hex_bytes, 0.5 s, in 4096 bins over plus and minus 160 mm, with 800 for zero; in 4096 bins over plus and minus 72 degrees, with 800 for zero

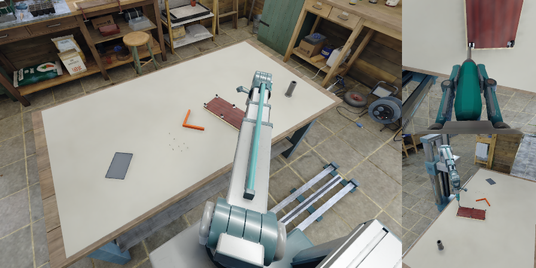R 250 752 698, -5 100 2, 68 1 74, 28. Base. Camera 902, 0 79 61, 100 0 0

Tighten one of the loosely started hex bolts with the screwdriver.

77375D82075A892804FFF800800800
